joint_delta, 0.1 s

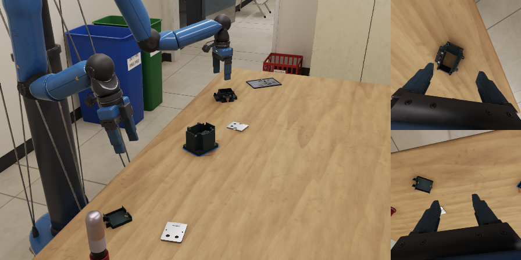R joints 12 -14 130 3 -101 -11, 385 -267 171, 25 0 -97, 0 100 0, 66. L joints 41 15 88 0 -103 5, 417 518 115, 1 1 -100, -73 69 0, 89. Torso joints 737. Base. Camera 942 -1146 737, -33 83 -46, 93 36 -2

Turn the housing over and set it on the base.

L488496493485518619497 B500500500
